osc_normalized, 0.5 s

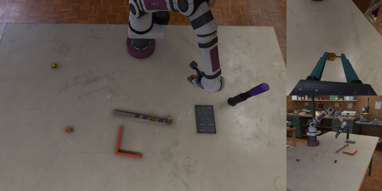R 230 274 79, -51 4 -86, -48 82 32, 45. Camera 559 9 781, -30 1 -95, -1 100 1

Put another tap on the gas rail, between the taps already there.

[0.556, -0.418, 0.032, 0.416, -0.541, 0.463, 0.12]
